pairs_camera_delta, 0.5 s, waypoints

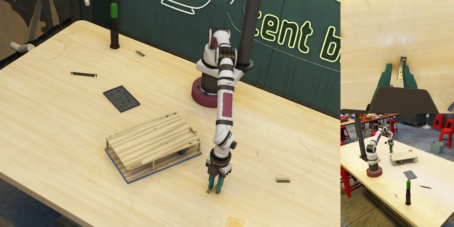R 155 259 1665, -6 75 66, -75 -47 47, 21. Camera 1301, 5 -75 -66

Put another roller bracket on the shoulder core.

position x=+0 y=+0 z=+0 grip=-21
